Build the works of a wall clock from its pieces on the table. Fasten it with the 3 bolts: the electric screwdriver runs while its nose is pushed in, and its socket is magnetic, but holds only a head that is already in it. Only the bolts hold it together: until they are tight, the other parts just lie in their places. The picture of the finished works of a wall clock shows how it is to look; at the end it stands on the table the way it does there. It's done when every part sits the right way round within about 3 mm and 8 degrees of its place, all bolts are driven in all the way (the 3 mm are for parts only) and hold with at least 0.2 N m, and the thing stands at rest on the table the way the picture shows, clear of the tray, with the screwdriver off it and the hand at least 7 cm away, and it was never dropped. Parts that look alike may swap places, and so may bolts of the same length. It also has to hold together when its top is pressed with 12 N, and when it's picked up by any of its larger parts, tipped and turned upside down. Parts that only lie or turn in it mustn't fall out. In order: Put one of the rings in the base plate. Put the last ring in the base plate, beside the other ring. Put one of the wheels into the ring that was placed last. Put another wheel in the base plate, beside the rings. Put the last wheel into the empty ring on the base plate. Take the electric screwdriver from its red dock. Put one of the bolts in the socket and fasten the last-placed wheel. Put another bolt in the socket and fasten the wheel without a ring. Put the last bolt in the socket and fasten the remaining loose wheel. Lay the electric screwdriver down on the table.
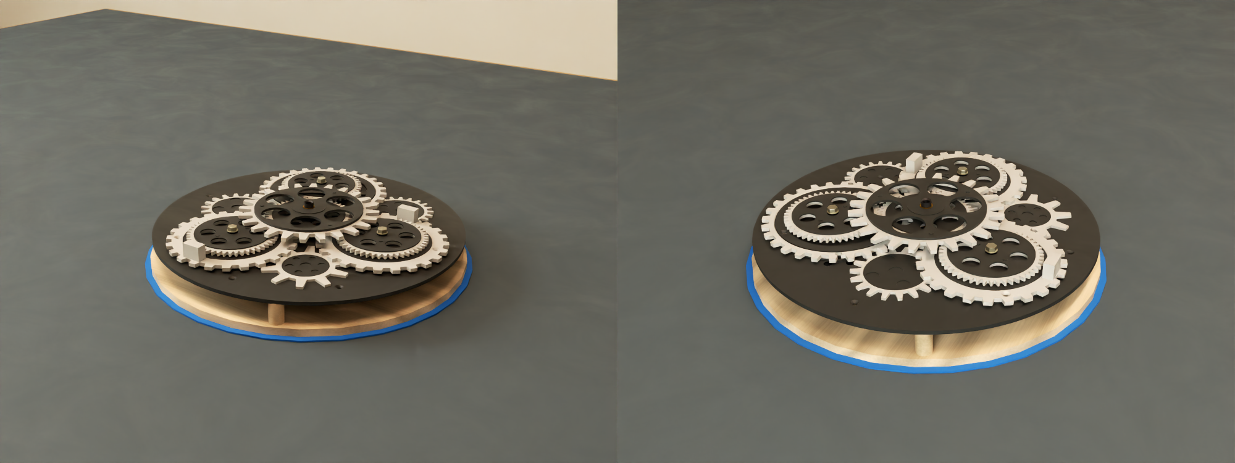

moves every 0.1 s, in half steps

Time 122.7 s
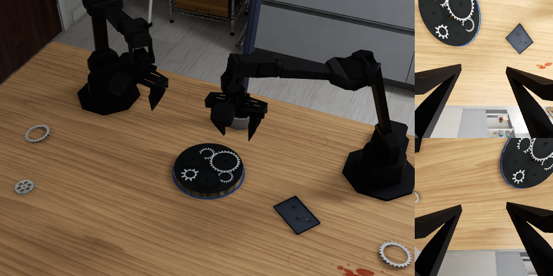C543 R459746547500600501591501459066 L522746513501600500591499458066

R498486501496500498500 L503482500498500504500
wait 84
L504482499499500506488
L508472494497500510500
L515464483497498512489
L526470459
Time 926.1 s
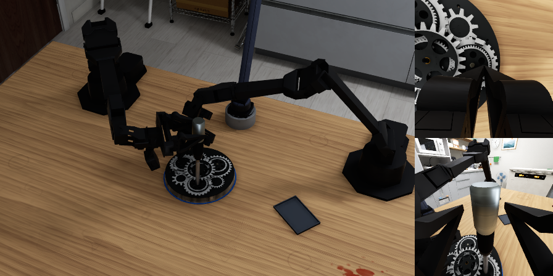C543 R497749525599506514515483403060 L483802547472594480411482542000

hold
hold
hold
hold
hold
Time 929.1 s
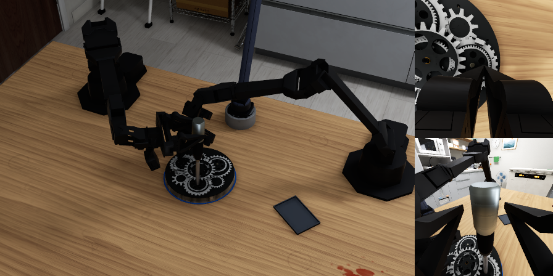C543 R497749525599506515515483403060 L483802547472594480411482542000

hold
hold
hold
hold
hold
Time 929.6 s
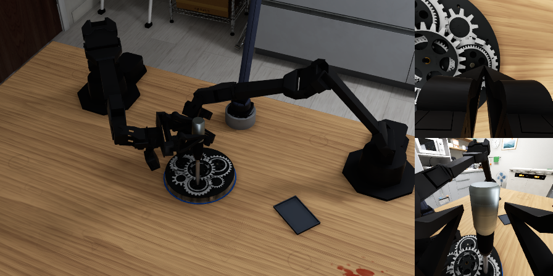C543 R497749525599506515515483403060 L483802547472594480411482542000

hold
hold
hold
hold
hold
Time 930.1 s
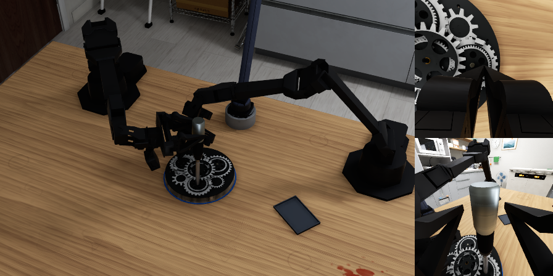C543 R498749525599506515515483403060 L483802547472594480411482542000

hold
hold
hold
hold
hold
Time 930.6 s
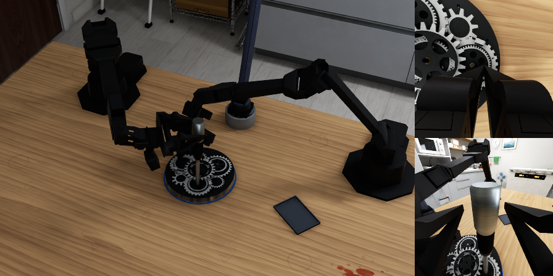C543 R498749525599506515515483403060 L483802547472594480411482542000

hold
hold
hold
hold
hold
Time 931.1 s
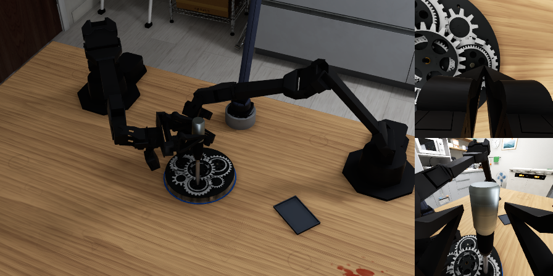C543 R498749525599506515515483403060 L483802547472594480411482542000

hold
hold
hold
hold
hold
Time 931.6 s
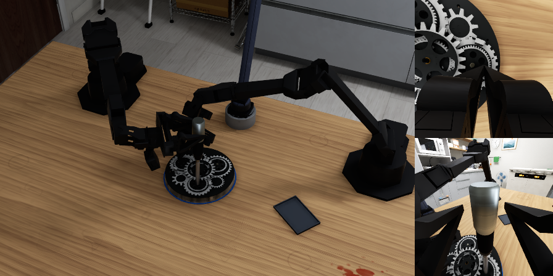C543 R498749525599506515515483403060 L483802547472594480411482542000

hold
hold
hold
hold
hold
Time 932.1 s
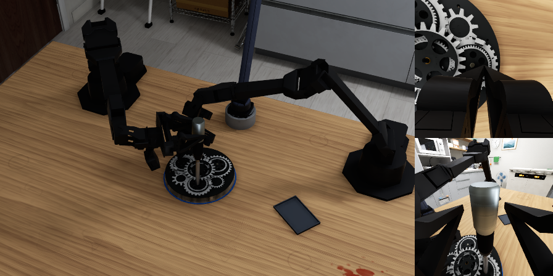C543 R498749525599506515515483403060 L483802547472594480411482542000

hold
hold
hold
hold
hold
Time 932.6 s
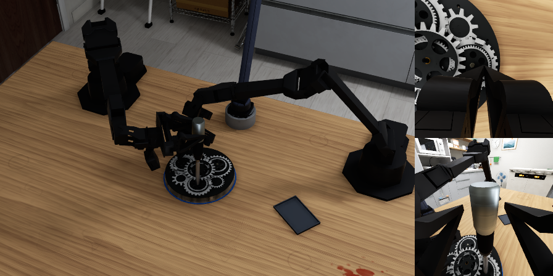C543 R498749525599506515515483403060 L483802547472594480411482542000

hold
hold
hold
hold
hold
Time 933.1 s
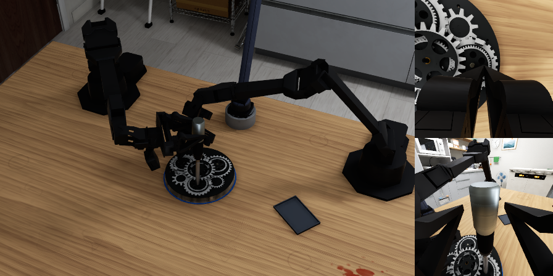C543 R498749525599506515515483403060 L483802547472594480411482542000

hold
hold
hold
hold
hold
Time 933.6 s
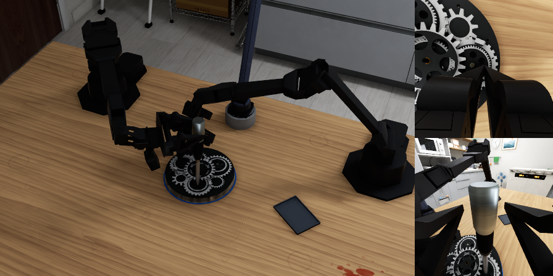C543 R498749525599506515515483403060 L483802547472594480411482542000

R501478502495500497493
R503478500
R506480498495500497463
R507482497
R507484497
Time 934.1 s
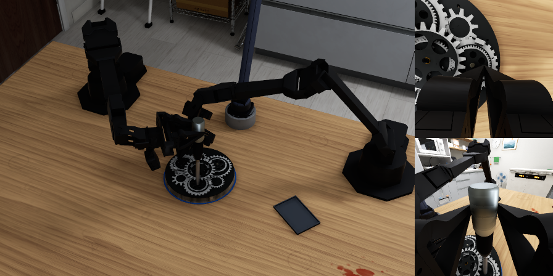C543 R498749525599506515516482403035 L483802547472594480411482542000

hold
hold
R506486498
hold
hold
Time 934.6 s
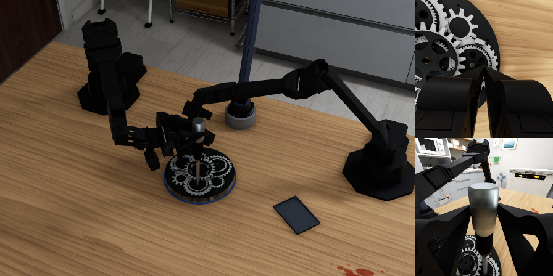C543 R498749525599506515515483403035 L483802547472594480411482542000

hold
hold
hold
hold
hold
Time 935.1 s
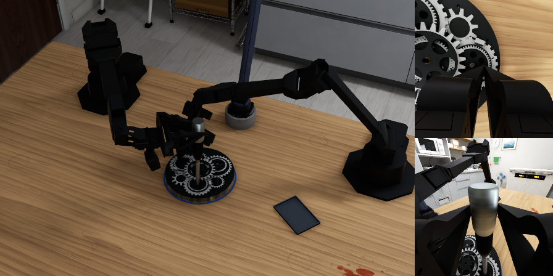C543 R498749525599506514515483403035 L483802547472594480411482542000

hold
hold
hold
hold
hold
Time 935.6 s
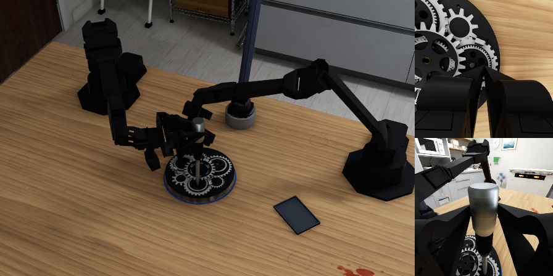C543 R498749525599506514515483403035 L483802547472594480411482542000

hold
hold
hold
hold
hold
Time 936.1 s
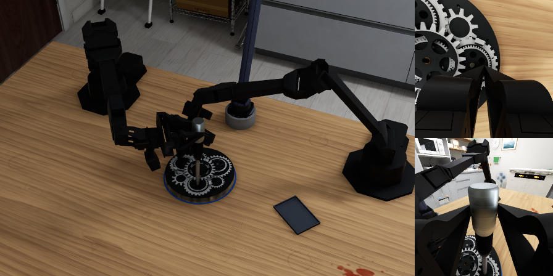C543 R498749525599506514515483403035 L483802547472594480411482542000

hold
hold
hold
hold
hold
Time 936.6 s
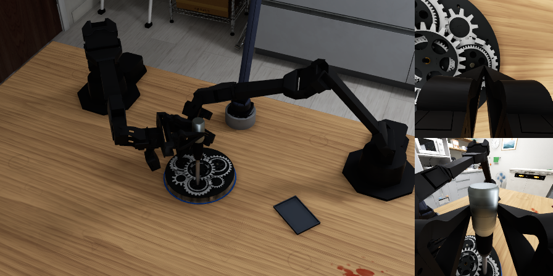C543 R498749525599506514515482403035 L483802547472594480411482542000

hold
hold
hold
hold
hold
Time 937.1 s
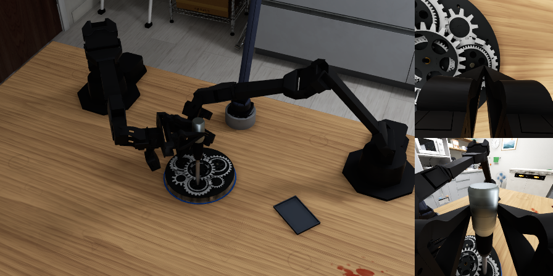C543 R498749525599506514515482403035 L483802547472594480411482542000

hold
hold
hold
hold
hold
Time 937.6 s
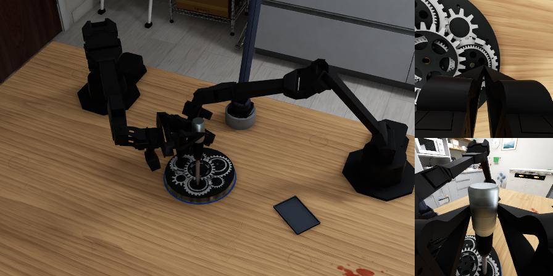C543 R498749525599506514515482403035 L483802547472594480411482542000

hold
hold
hold
hold
hold
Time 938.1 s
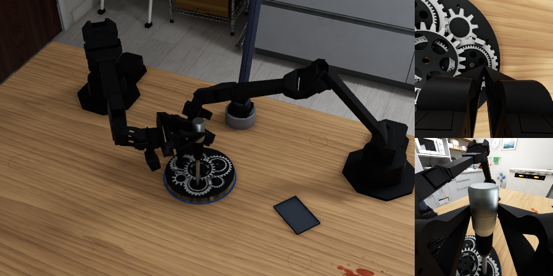C543 R498749525599506514515482403035 L483802547472594480411482542000

hold
hold
hold
hold
hold
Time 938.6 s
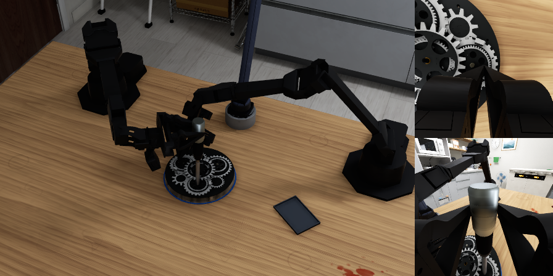C543 R498749525599506514515482403035 L483802547472594480411482542000

hold
hold
hold
hold
hold
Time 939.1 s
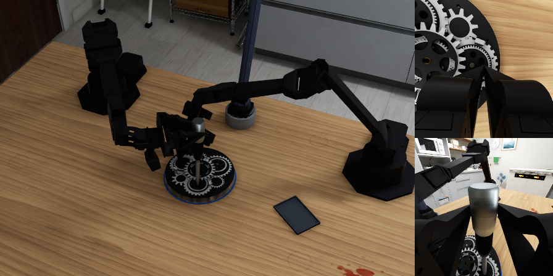C543 R498749525599506514515482403035 L483802547472594480411482542000

hold
hold
hold
hold
R504484502
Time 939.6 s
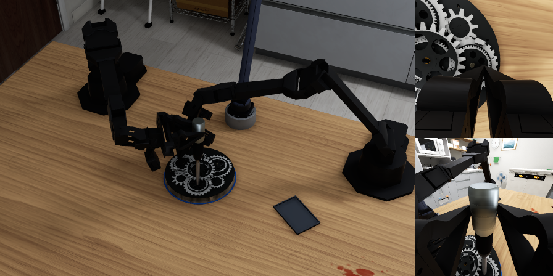C543 R498749525599506514515482403035 L483802547472594480411482542000

R501472507493500495500
R497458515489500493500
R495446519488500492500
R493434521485500491500
R492432519485500491500
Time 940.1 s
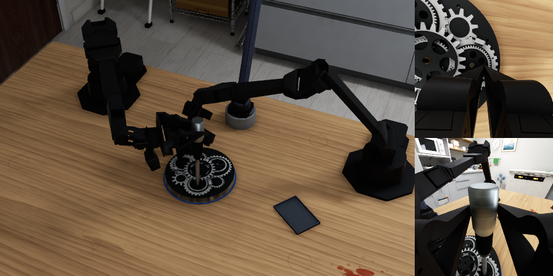C543 R497749526599505514515481403035 L483802547472594480411482542000

R492432519485500491500
R491430517
R491432517486498488500
R491434517
R491436515
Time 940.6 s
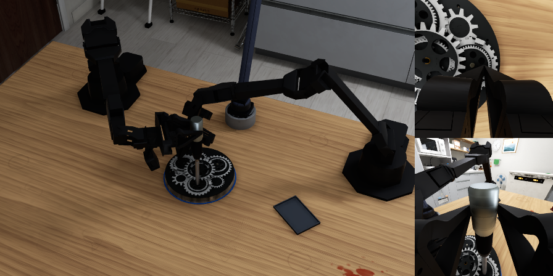C543 R497749526599504514515479403035 L483802547472594480411482542000

R492442512490500487500
R492448509
R492458506494500489500
R491468505496500488500
R491470502
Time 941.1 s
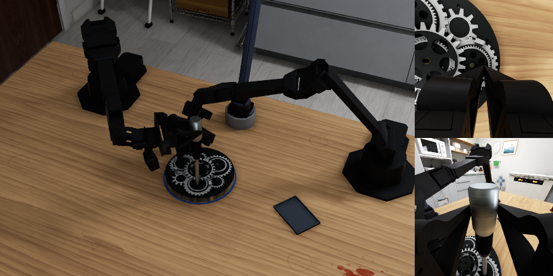C543 R496749526599503514515479403035 L483802547472594480411482542000

R490472500497500490500
R489474499497500490500
R489472499497500490500
R488470497497500490500
R486468496497500490500
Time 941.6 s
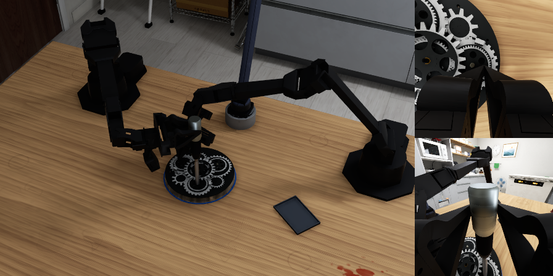C543 R496749526599501515515479403035 L483802547472594480411482542000

R485466494
R485464494497502490500
R487464493497502490500
R485464491
R485464491497502490500
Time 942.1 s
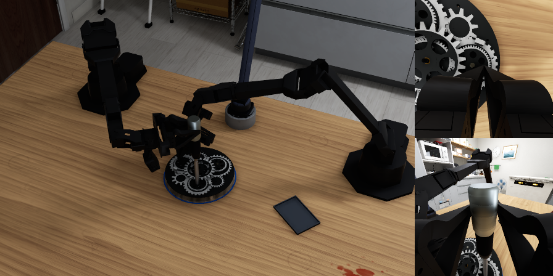C543 R495748526599499515515480403035 L483802547472594480411482542000

R484464490498502488500
R486466488
R484466487500502490500
R484466487
R485468484499502493500
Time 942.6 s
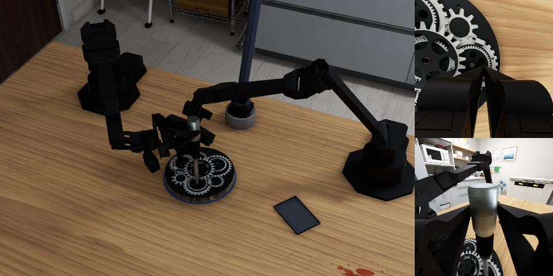C543 R495748526599497516515481403035 L483802547472594480411482542000

hold
R486468486
L523576500503496485500
R486466488497504493500
hold
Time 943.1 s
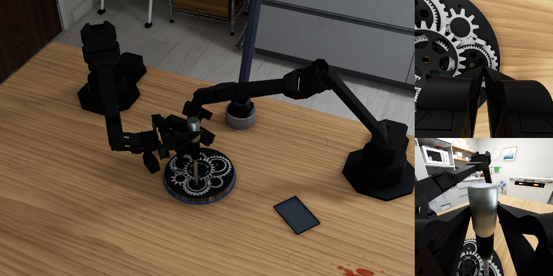C543 R495748525599496516515482403035 L483802547472594480411482542000

hold
hold
hold
hold
hold
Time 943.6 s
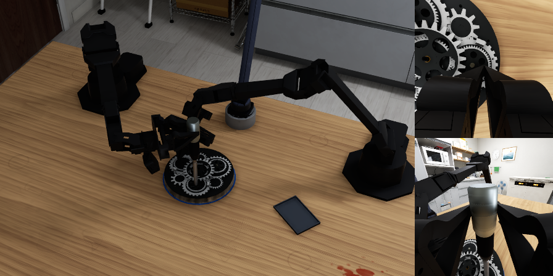C543 R494748525599496516515483403035 L483802546472594480411482542000

hold
hold
hold
hold
hold
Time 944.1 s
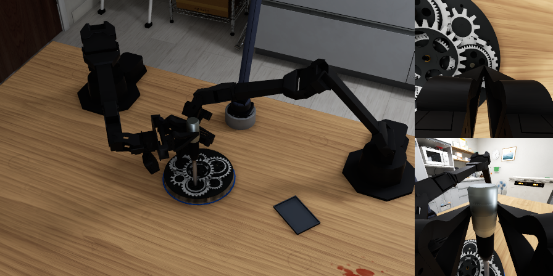C543 R494748525599496516515483403035 L483802546472594480411482542000

hold
R489466493
hold
hold
hold
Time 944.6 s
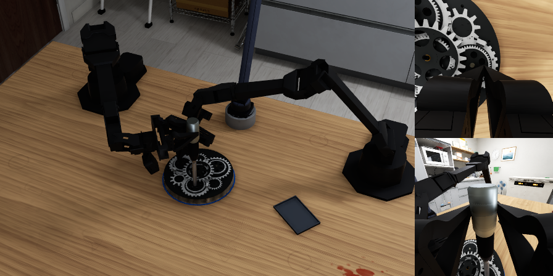C543 R494748525599496516515483403035 L483802546472594480411482542000

hold
hold
hold
hold
hold
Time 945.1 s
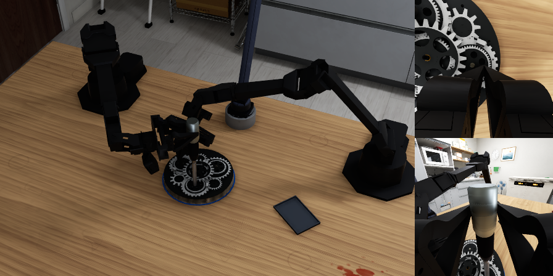C543 R494748524599496516515483403035 L483802546472594480411482542000

hold
hold
hold
hold
hold
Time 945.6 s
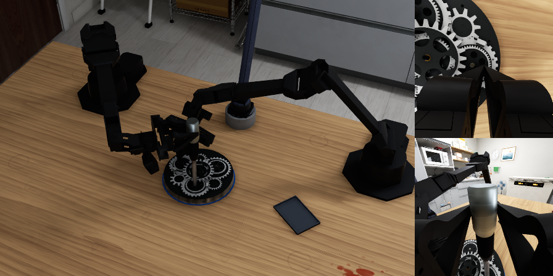C543 R494748524599496516515483403035 L483802546472594480411482542000

hold
hold
hold
hold
hold
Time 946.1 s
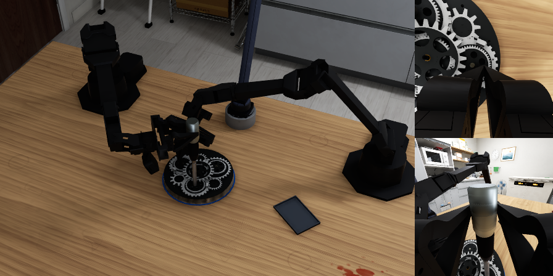C543 R494748524599496516515483403035 L483802546472594480411482542000

hold
hold
hold
hold
hold
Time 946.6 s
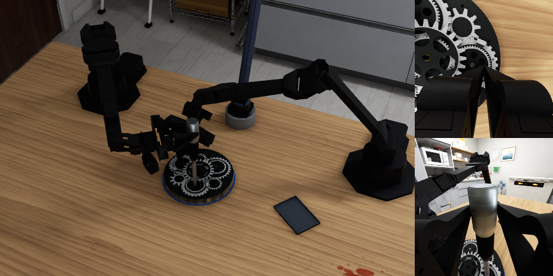C543 R494748524599496516515483403035 L483802546472594480411482542000

hold
hold
hold
hold
hold
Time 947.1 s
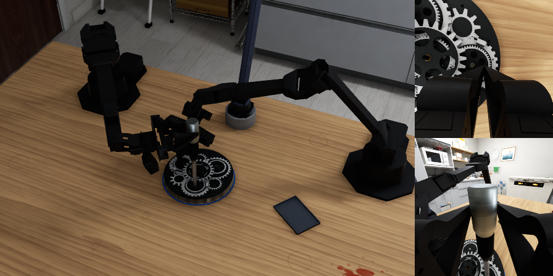C543 R494748524599496516515483402035 L483802546472594480411482542000

hold
hold
hold
hold
hold
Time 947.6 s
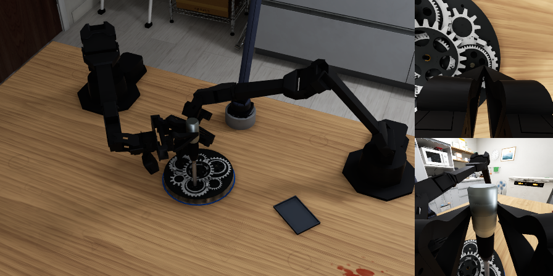C543 R494748524599496516515483402035 L483802546472594480411482542000

hold
hold
R495464497493502495500
R499464498
R503460500492502496500
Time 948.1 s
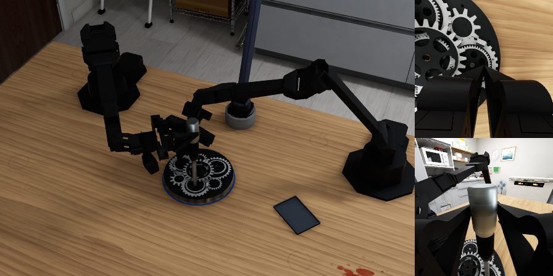C543 R494748524599496516515483402035 L483802546472594480411482542000

R507454502490500497500
R508450504489500499500
R509446505489500499500
R508444504
R507444505489500496500
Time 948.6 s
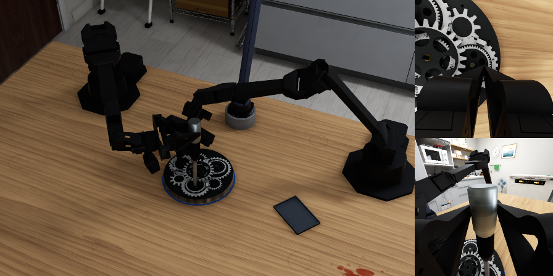C543 R495748524599498516515484403035 L483802546472594480411482542000

hold
R505444506488500494500
hold
hold
hold
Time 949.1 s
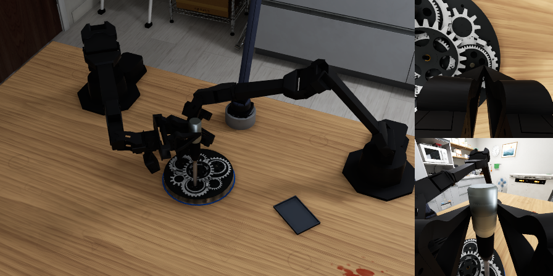C543 R495748524599499516516484403035 L483802546472594480411482542000

hold
hold
hold
R505446506489500493531
R504452505491500495500
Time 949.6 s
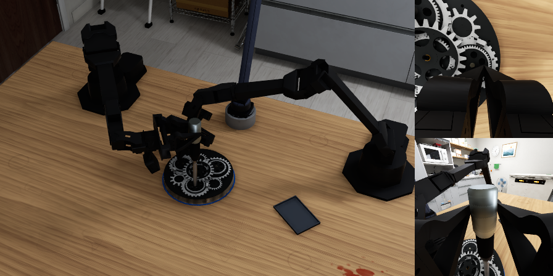C543 R496748524599499516516484403042 L483802546472594480411482542000

R502458506
hold
R501464504
R502470503493500498500
R503480500
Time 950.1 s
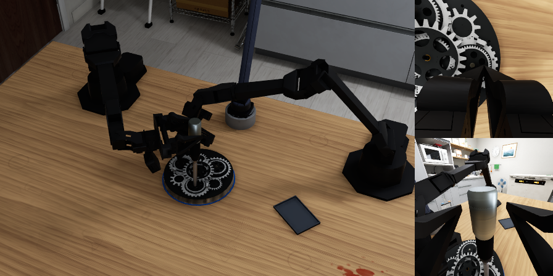C543 R496748524599499516516484403066 L483802546472594480411482542000

R503494500497500500500
R504508499498500501500
R503522498501502502500
R503530498502502503500
R502530496504502505500
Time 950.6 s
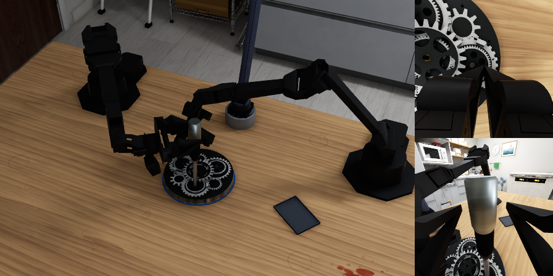C543 R496752524599500516516485402066 L483802546472594480411482542000

R502528496504500505500
R502524496504500505500
R502522496
R503518498502502503500
R503514498
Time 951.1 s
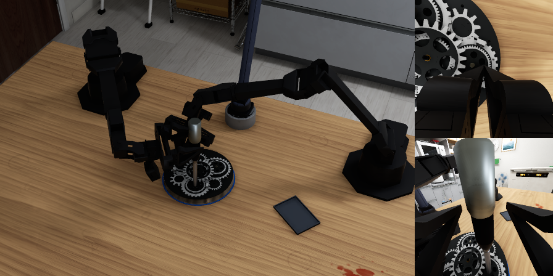C543 R496758523599503516516489402066 L483802546472594480411482542000

R503508498
R503504498498500501500
hold
hold
hold
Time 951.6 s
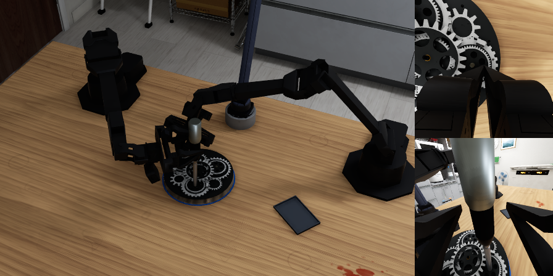C543 R496760523599504516516490402066 L483802546472594480411482542000

hold
hold
hold
hold
hold
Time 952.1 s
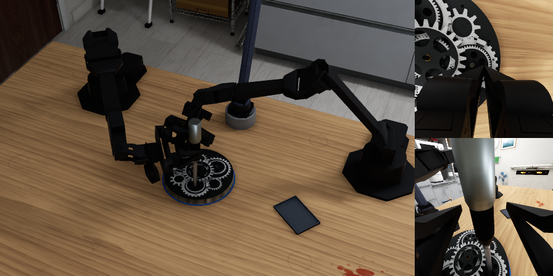C543 R496760523599504516516490402066 L483802546472594480411482542000

hold
hold
hold
hold
hold
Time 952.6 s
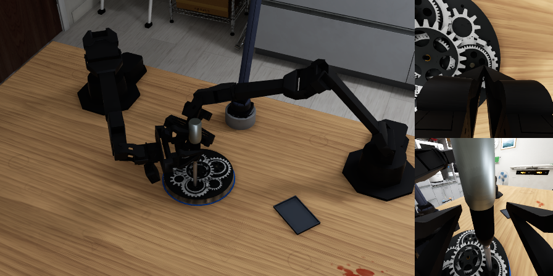C543 R496760523599504516516490402066 L483802546472594480411482542000

hold
hold
hold
hold
hold
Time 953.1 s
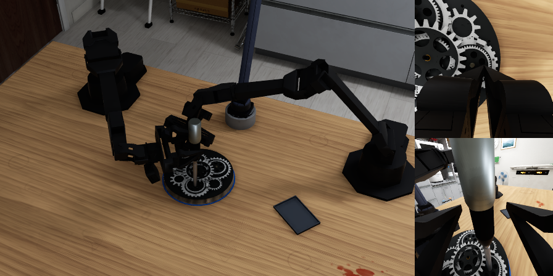C543 R496760523599504516516490402066 L483802546472594480411482542000

hold
hold
hold
hold
hold
